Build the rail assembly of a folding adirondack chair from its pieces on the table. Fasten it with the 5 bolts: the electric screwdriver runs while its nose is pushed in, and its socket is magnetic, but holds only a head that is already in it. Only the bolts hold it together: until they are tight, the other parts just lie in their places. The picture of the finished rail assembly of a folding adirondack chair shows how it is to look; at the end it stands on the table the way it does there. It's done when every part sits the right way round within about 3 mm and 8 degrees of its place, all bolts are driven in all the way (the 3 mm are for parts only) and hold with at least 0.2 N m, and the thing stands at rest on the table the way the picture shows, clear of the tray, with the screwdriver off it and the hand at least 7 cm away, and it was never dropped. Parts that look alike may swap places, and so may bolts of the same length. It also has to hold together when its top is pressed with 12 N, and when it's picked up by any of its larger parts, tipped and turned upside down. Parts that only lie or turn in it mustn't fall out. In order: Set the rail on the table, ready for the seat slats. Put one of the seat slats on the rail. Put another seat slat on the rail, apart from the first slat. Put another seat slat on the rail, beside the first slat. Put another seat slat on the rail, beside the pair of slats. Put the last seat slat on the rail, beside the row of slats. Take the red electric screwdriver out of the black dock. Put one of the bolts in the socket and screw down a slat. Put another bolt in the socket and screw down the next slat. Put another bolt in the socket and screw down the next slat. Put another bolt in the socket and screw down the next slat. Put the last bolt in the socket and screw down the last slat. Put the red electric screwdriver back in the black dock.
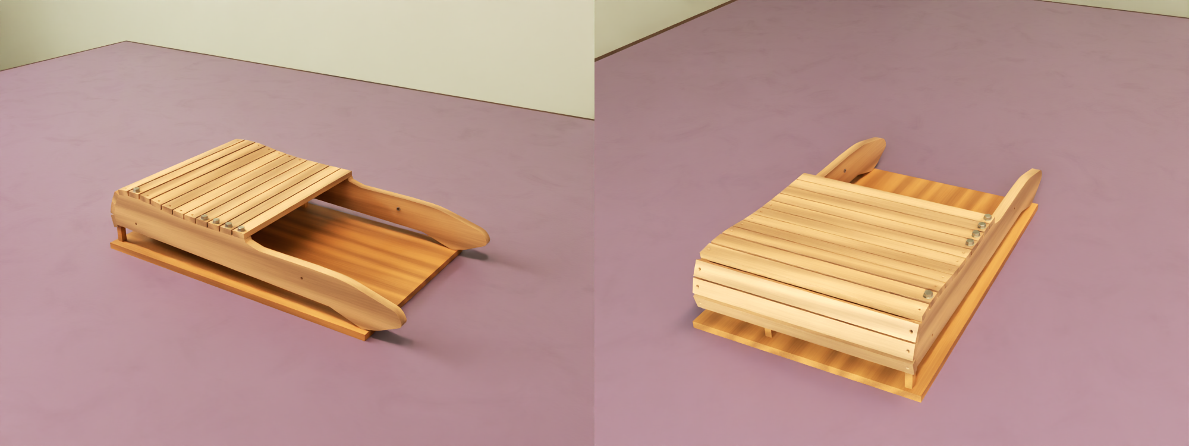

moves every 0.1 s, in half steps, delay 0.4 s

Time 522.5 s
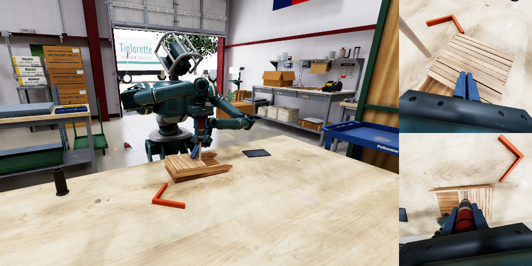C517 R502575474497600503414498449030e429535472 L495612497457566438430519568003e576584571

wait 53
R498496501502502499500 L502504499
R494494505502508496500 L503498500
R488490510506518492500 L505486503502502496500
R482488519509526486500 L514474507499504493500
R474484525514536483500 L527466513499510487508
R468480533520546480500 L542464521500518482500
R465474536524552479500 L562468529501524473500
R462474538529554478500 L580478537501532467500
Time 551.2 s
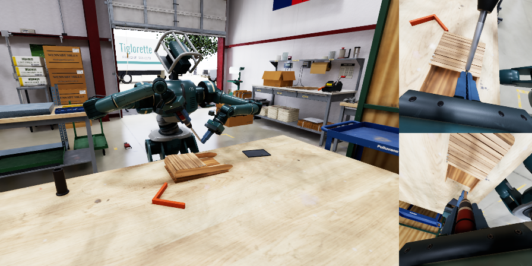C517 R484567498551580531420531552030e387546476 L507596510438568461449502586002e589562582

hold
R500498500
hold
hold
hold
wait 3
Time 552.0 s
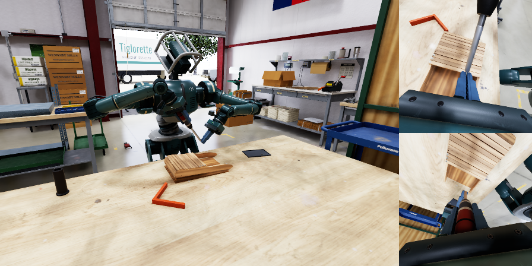C517 R485568498551580531420531552030e387546476 L507596510438568461449502586002e589562582

R500500500499498498500
R501500502496494498500
R501502502490484495500
R501500502480466489500
R500500500469448482500
R500500500460436479500
R500500500458432476500
R500500500458430476500
R500500500456428477500
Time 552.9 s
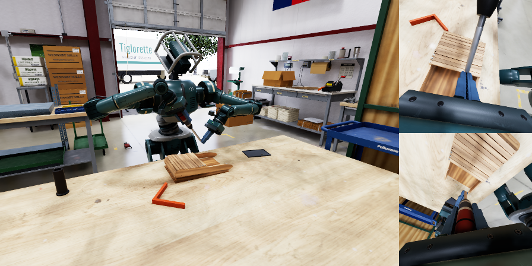C517 R485568498551580531416538539030e387547476 L507596510438568461449502586001e589562582

R500500500456428477500
R500500500463442479500
R500500500488478492500
R500498500505510503500
hold
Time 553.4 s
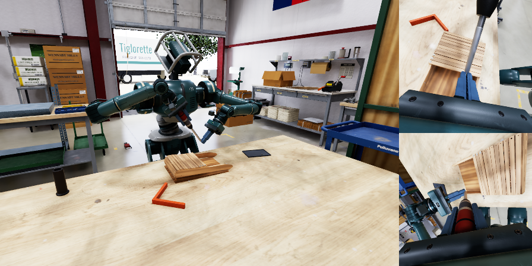C517 R486568497548582531424556469030e389550475 L507596510438568461449502586001e589562582

R500500500504506502500
hold
hold
hold
hold
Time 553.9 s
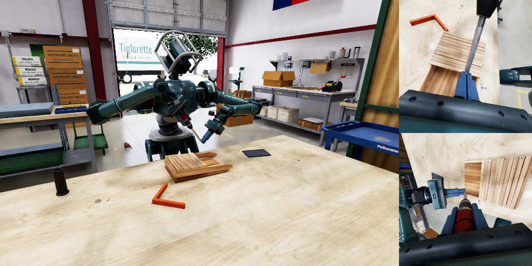C517 R487568497548583530435556449030e390551475 L507596510438568461449502586001e589562582

hold
hold
hold
hold
hold
R500498500
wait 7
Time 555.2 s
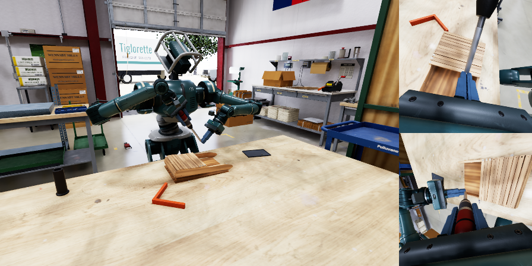C517 R487568497547583530434556450030e390551475 L507596510438568461449502586001e589562582

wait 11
L500500500500500500514
L500500500500500500511
hold
hold
hold
hold
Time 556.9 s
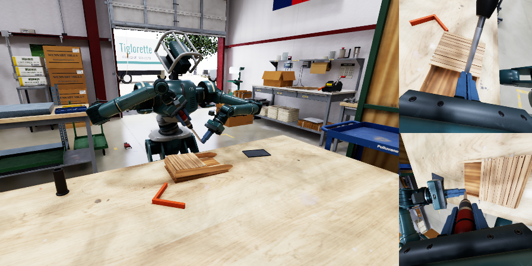C517 R487568497547583530434556450030e390551475 L507596510438568461449502586001e589562582

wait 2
R499496498 L501498502
R497492497 L505492503
R498490489498500504500 L508488503
R503490479494502511500 L506488500499498498500
R511494467489504520500 L499492493496494498500
R520498453485504529500 L488498484493488495500
R531506441482506537500 L472508471492484494495
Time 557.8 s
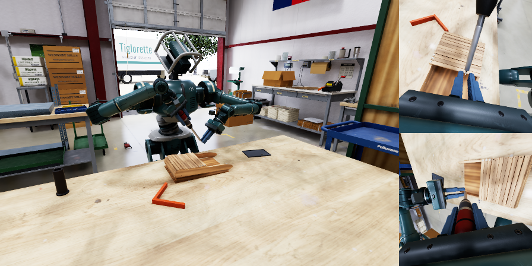C517 R486567497547583530434556450030e390551475 L508595510438568461448502586012e590562583

R539514432480506544500 L456522456489480491500
R542522432479508542500 L448534450489478491500
R538526440480506538500e591460501 L448542452489480494500
R532526454484504530500e568458505 L453546461490482495500
R522524468487504522500 L464544470490486495500
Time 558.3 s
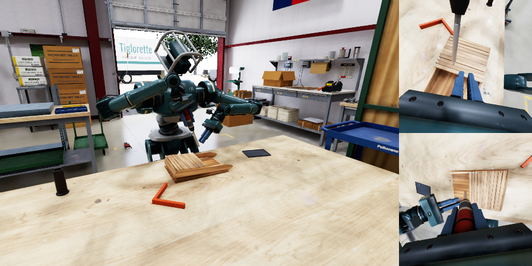C517 R491567485526595518421531447030e403544472 L504595506445568452441508580004e589562580

R513520481491502511500e525484505 L477542480495492497500
R503516492 L489536491496496498500
R500506497498500501500 L497526497
R500502500 L498516501
L500508500
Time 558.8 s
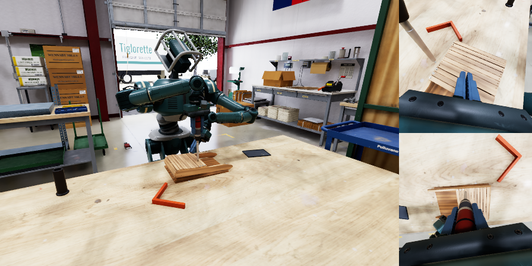C517 R499573472498600504414500449030e425535471 L492606496457566439431519570003e578571565

hold
hold
L500500500
hold
hold
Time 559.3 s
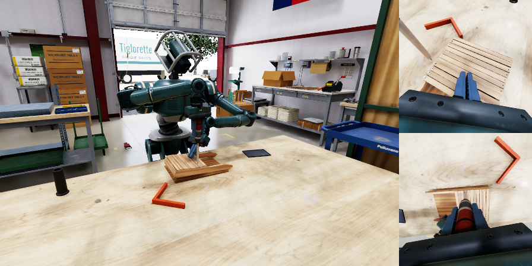C517 R499575472497600502414498449030e426535472 L491611495458566438430520569003e576577565

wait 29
R498500501
R498508504
R497516505
R498514504
hold
hold
hold
hold
hold
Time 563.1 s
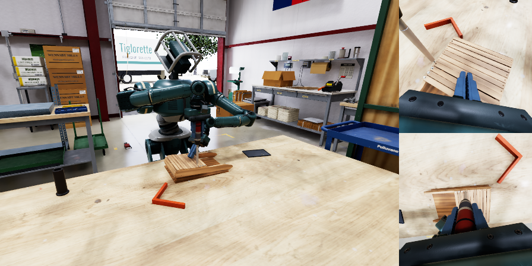C517 R499578472497600502414499449030e425536471 L491611495458566438430520569003e576577565

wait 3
R500500500
R500502500
R500504500
R500506500
R500508500
R500508500
R500506500
R500506500
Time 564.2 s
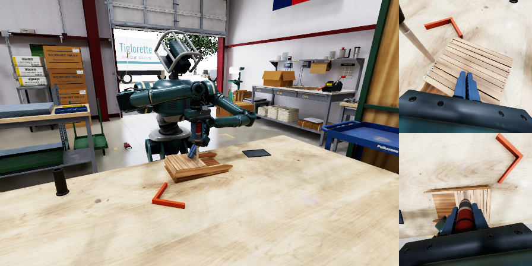C517 R499579472497600502414499449030e425536471 L491611495458566438430520569003e576577565

R501504502
R501504502
R500498500
hold
hold
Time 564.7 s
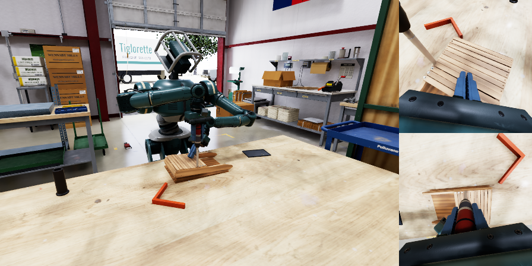C517 R499581472497600502414499449030e425537471 L491611495458566438430520569003e576577565

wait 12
R500500500
hold
R501500502
R503500503
hold
hold
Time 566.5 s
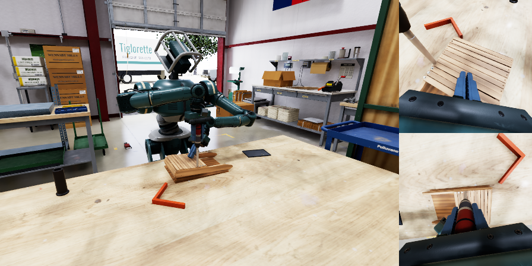C517 R499581472497600503414499449030e425537471 L491611495458566438430520569003e576577565

R500500500
R499500498
hold
hold
hold
hold
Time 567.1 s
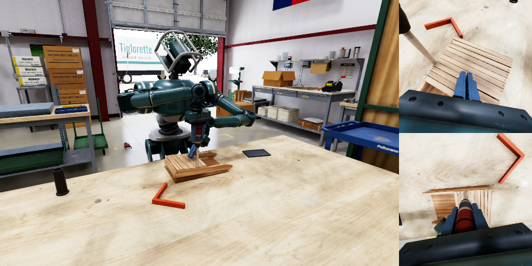C517 R499581473496600502414498449030e425537471 L491611495458566438430520569003e576577565

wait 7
L500502500
L501506502
L501508502
L501508502
L500508500
L501510502
hold
